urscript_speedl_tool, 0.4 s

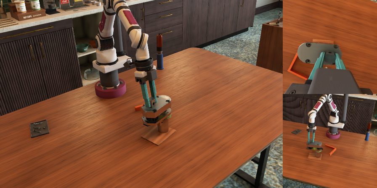R 7 556 929, 13 98 -12, -67 -1 -75, 30. Camera 737, -3 49 87, 100 5 0

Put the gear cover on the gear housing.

speedl(in_tool([-0.003, -0.001, 0.023, 0.00, 0.00, 0.00]), a=5)
rq_move(255)
